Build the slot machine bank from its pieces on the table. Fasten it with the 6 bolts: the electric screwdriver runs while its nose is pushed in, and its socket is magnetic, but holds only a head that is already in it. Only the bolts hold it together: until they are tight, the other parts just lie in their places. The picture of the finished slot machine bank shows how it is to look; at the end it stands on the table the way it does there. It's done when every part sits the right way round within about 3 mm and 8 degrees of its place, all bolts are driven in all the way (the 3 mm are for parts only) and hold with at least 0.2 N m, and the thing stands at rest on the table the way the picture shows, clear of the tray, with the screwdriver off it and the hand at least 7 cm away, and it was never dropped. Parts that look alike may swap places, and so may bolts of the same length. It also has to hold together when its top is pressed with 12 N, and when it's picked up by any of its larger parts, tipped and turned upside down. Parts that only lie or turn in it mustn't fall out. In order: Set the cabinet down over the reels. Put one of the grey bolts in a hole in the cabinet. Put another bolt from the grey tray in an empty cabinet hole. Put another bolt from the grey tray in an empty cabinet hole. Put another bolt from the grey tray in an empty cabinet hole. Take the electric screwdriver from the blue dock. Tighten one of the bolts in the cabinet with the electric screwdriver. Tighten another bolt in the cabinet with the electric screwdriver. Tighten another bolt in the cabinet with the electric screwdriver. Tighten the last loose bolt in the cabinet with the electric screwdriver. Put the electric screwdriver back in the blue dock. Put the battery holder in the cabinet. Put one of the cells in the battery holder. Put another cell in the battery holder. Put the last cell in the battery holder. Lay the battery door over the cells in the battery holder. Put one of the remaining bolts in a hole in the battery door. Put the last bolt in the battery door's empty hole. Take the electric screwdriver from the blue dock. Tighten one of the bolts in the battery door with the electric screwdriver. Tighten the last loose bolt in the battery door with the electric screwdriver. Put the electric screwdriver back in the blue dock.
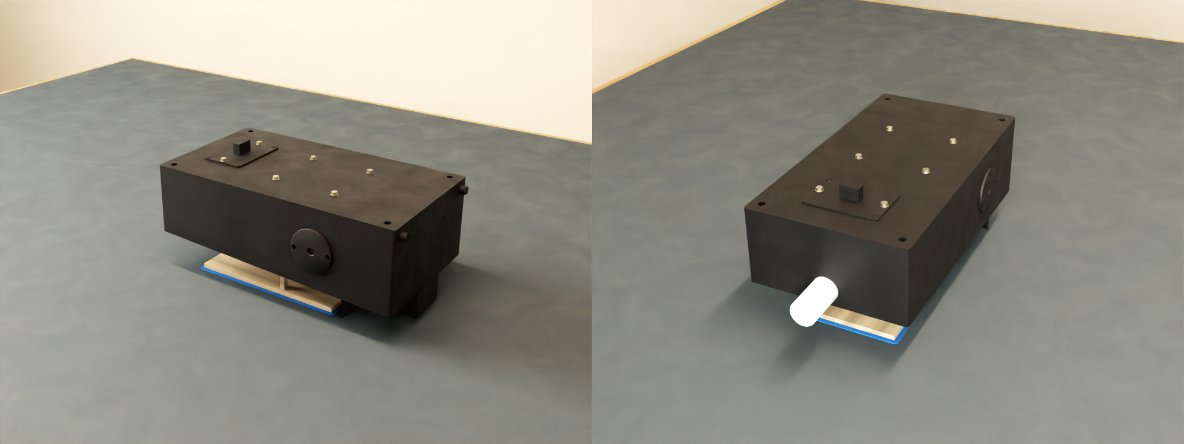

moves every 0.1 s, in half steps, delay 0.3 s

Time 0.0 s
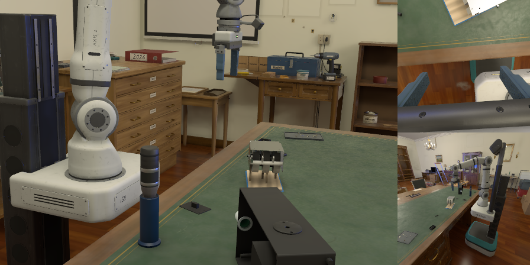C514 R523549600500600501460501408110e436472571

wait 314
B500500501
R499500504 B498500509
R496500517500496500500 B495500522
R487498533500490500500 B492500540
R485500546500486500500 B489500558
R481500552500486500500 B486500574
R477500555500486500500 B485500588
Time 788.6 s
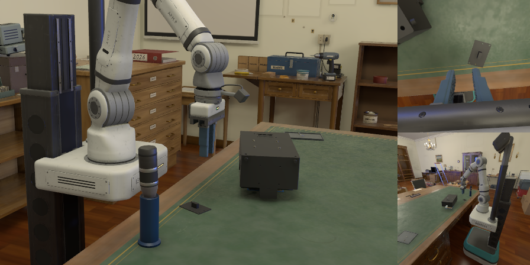C514 R506589534500600501456501410026e454475589

R483570479500530500500
R490570486500518500500
R497558493500508500500
R499544497
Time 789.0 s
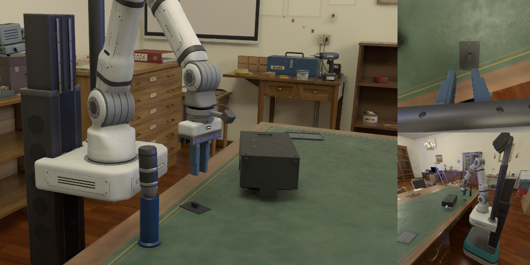C514 R501601529500600501434501425022e458477582

R498524499
R498510499
hold
hold
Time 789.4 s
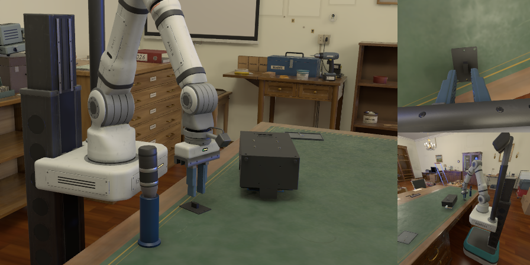C514 R500612527500600501429501429022e463481574

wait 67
R500506500
R498514499
R498520496
R498520496
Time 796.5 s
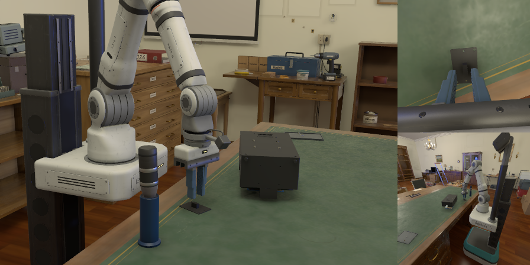C514 R500612527500600501429501429022e464482573

R498518499
R500514500
R500510500
R499506502
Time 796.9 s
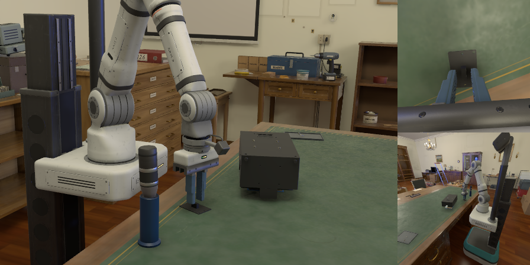C514 R500616526500600501429501429022e465483570

R499504502
hold
hold
R500500500498500499478
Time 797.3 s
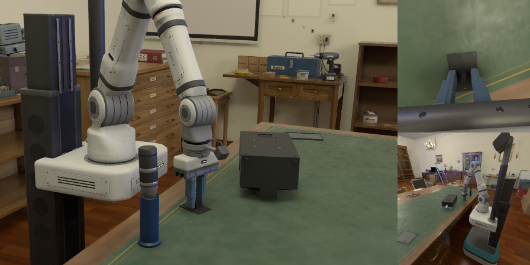C514 R500618526500600501429501429022e467484569

hold
hold
hold
hold
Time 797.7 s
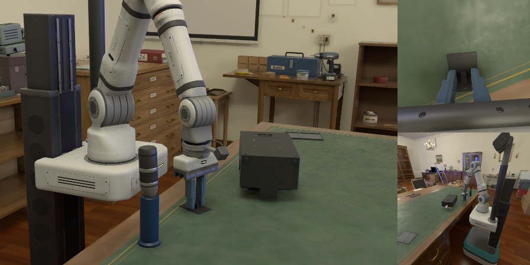C514 R500619527501600500429501429017e467484569

hold
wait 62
R498492499
R499476497
R499454497
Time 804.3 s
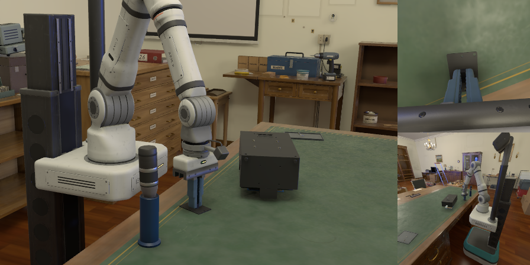C514 R500619527501600500429501429007e467484569

R503432502500498500500
R509418511500494500500
R517412524501488503500
R526414540501482503500
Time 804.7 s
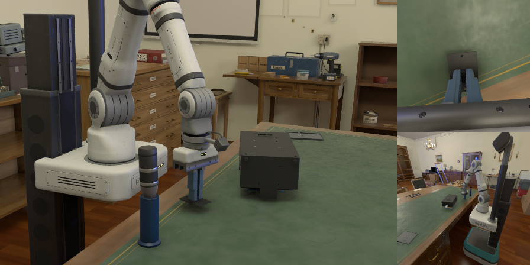C514 R500612526501600500429501429007e464482572

R536424554500478500500
R545436565501476498500
R555450572503476499500
R559462577502476501500
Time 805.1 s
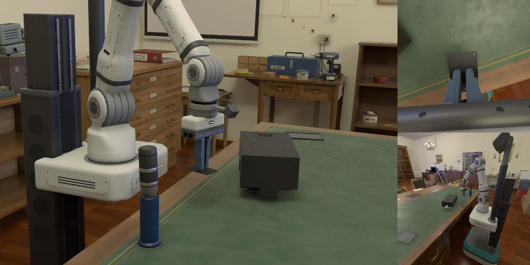C514 R505594533500600500437500422007e457476584

R559470577500474500500
R558476578501474498500
R559484577503476499500
R559490577503476499500
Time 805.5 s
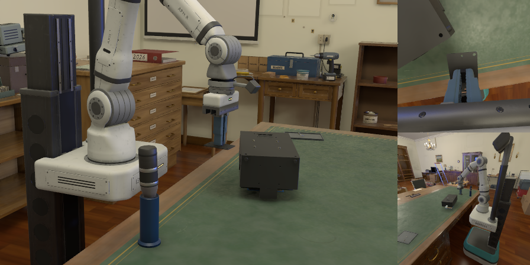C514 R516583548500600500452499412007e454474594

R559494580500474500500
R558496581500474500500
R559498584503476499500
R560500582503478499500
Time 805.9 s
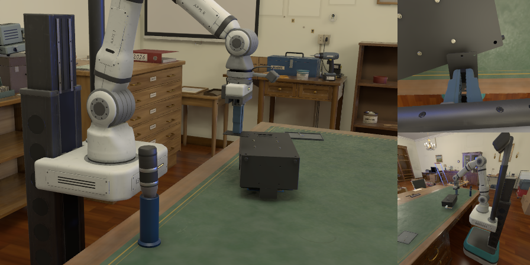C514 R529580564500600500469500405007e456474597

R560506585501482498500
R558512578501488498500
R548518564501494498500
R534522545
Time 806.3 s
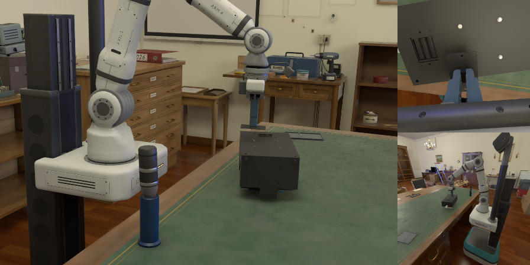C514 R542579581500600500486500401007e462475600

R518524527500498500500
R508518513
R502508504
hold
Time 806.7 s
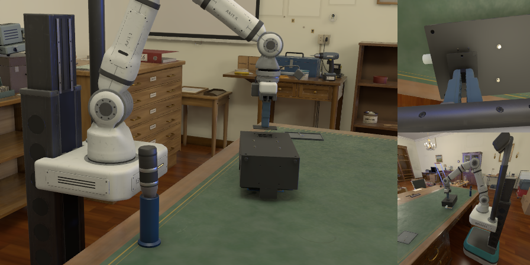C514 R552583593500600500490500400007e471478602

hold
hold
hold
R500500500
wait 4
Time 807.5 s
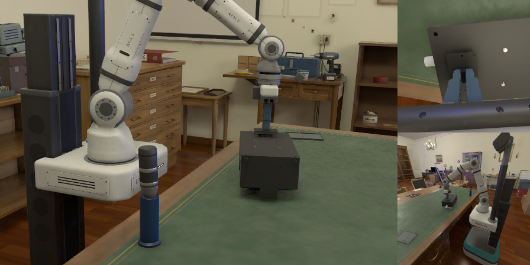C514 R552585594500600500491500400007e473479603

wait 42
R500502500
R498508499
R499512497
R501512498
R500512500
hold
R497504501
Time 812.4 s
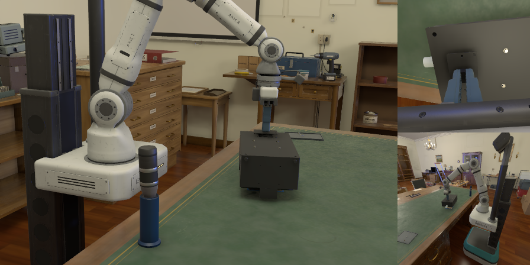C514 R552587594500600500491500400007e473479603

R497502501
R499504502
R500504500
R499504497502500501500
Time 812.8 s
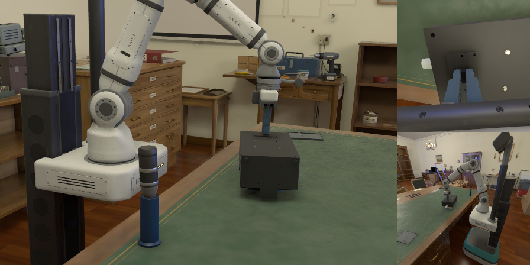C514 R552588594500600500491500400007e474479603

hold
R498504496
R499504497
hold
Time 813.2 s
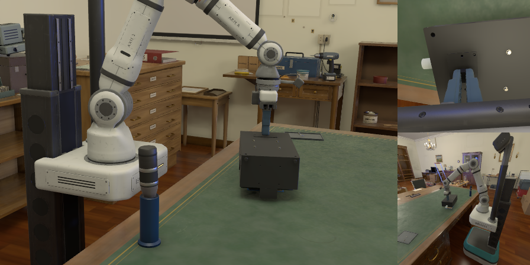C514 R552589594500600500491500400007e474479602

hold
R500504500
hold
R498504499
R498502499
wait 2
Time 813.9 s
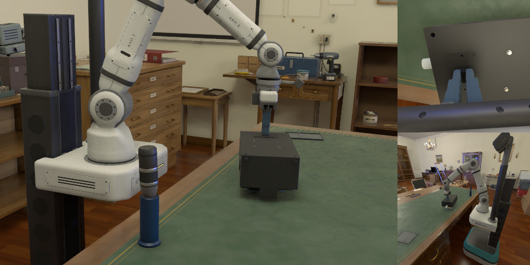C514 R552589594500600501491501400007e475479602

hold
R498500499
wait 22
R497500501500500500514
R497500501500500500510
R500500500
hold
hold
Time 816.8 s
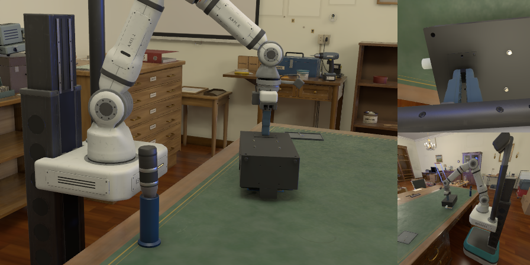C514 R552589594500600501491501400010e474479602

hold
hold
hold
hold
hold
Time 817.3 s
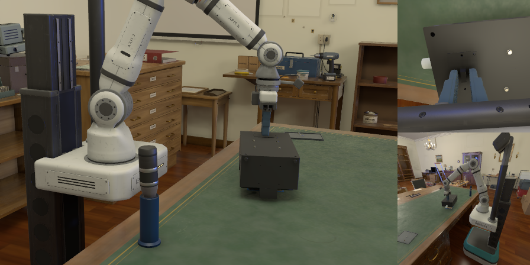C514 R552589594500600501491501400017e474479602

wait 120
R499488502
R499474504
R496462524500498500500
R495460550499496502500
R491466574499488502500
R487478586500478500500
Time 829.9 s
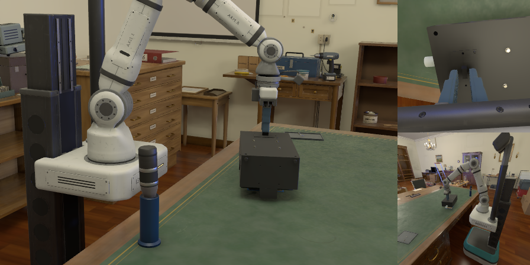C514 R552586595500600501491501400017e473479603

R481488591500472500500
R480492593500470500500
R480496593502470501500
R480498593502470501500
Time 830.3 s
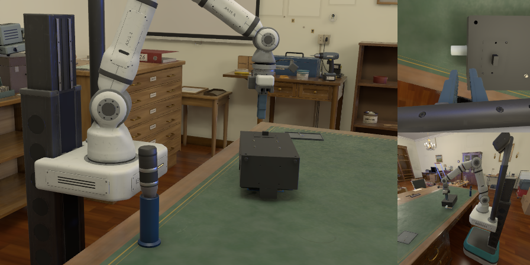C514 R550579611500600500503500400017e468477607

R480502593502470501500
R480504593502470501500
R484504584503476499500
R487500571501484498500
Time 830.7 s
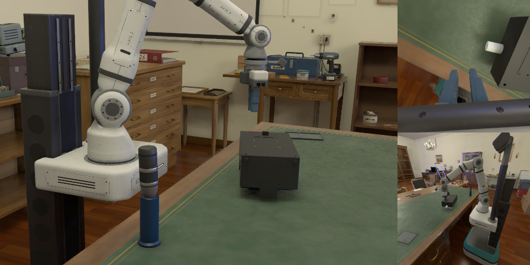C514 R546579631500600500525500403017e466477612

R491498552500492500500
R493500534
R496502517
hold
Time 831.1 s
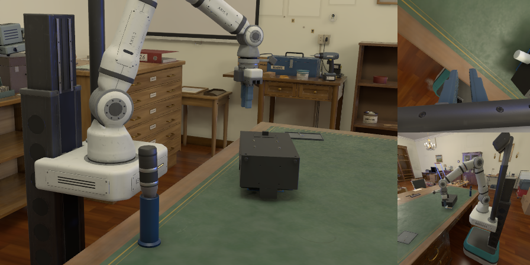C514 R543579649500600499540500408017e467477619

hold
hold
hold
R500500500
hold
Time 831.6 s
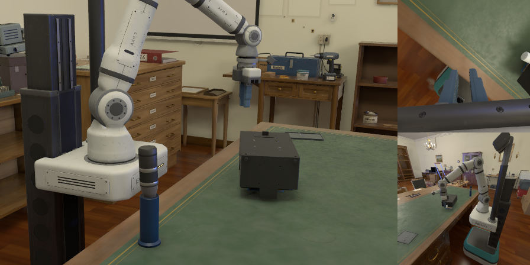C514 R543579652499600500540500408017e467478619

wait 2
B500500498
R502500494 B498500492
R506500485500502500500 B495500482
R509498472501506498500 B493500469
R511498459500510500500 B491500455
R512500450500512500500 B488500443
R512502450500512500500 B485501431
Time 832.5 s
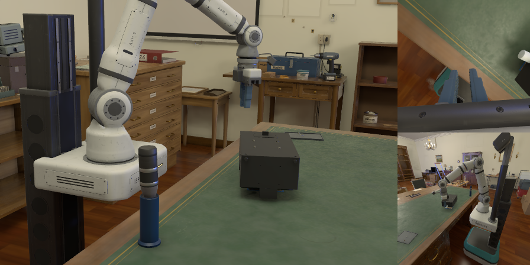C514 R543579648499600500538500407017e467478619

R507500451500512500500 B483500418
R505498447500512500500 B482500407
R502498448500510500500 B480501397
R499500456498510499500 B479500388
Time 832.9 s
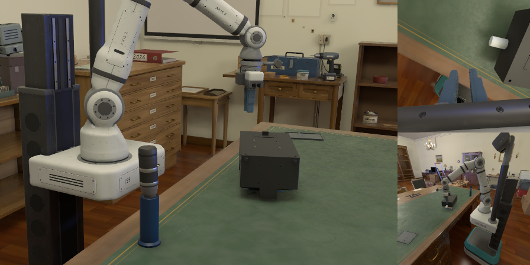C514 R543579623499600500516500401017e461477612

R496500461498510499500 B479499382
R494500462500508500500 B479500372
R493500468500506500500 B478500368
R491500474500506500500 B478500367
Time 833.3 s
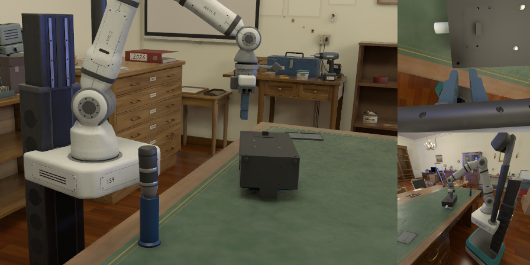C514 R535579599500600500492500400017e455477608

R494500481 B478500363
R495500494 B480498365
R498500496 B482498371
R505502506 B481500375
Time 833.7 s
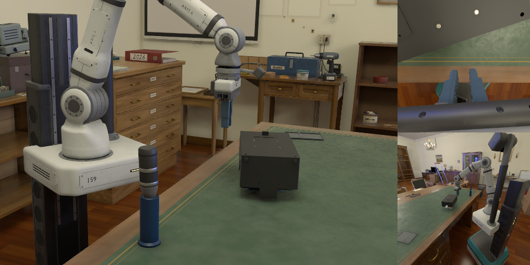C514 R516579570500600501462501407017e442477604

R512498521498498499500 B484497385
R514500519500494500500 B486497395
R521500526500492500500 B486498402
R526500533500490500500 B488496416
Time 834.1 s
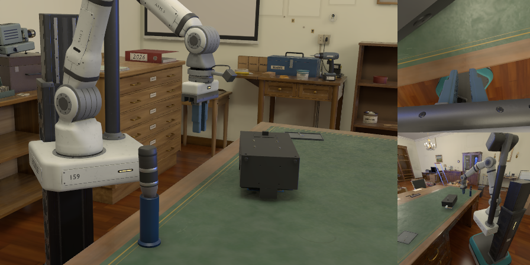C514 R500579556500600500445500417017e435477603

R525502527500490500500 B490496429
R534500538500490500500 B492496442
R540498544500488500500 B496495460
R539500542500486500500 B496495477
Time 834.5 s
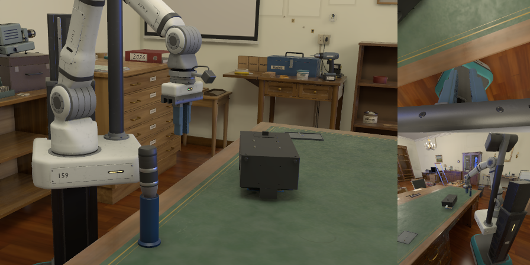C514 R490579550500600501437501423017e429477604

R545500551500484500500 B491495494
R545498558500484500500 B484495513
R542498558500484500500 B477495531
R543500561500484500500 B470495546
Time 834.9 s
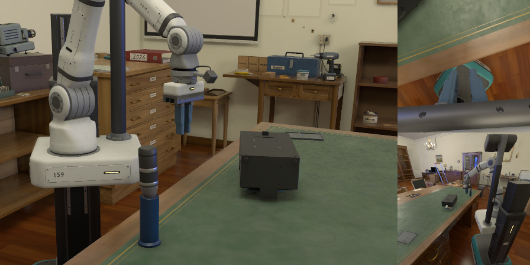C514 R493579555500600500439500421017e428477606

R540500559501484498500 B464495558
R534500557501486498500 B460496570
R527500553500488500500 B457497580
R524500546500490500500 B457497588
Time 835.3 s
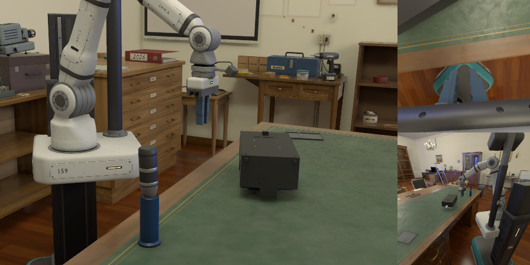C514 R506579587499600500458500409017e432477620

R516500540500490500500 B456496594
R506496531501492498500 B459498594
R509502516 B462497592
R499502494 B463494582
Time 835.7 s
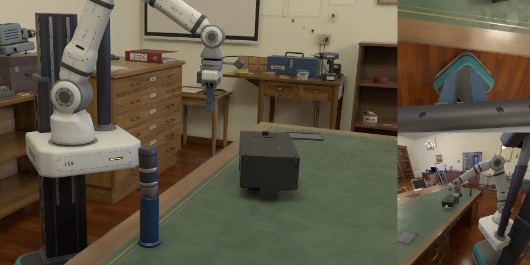C514 R512579644500600500488500401017e430478653

R484492477501506498500 B470496569
R503506456500510500500 B476496555
R501504438499512502500 B479493531
R488492422501514498500 B488494517
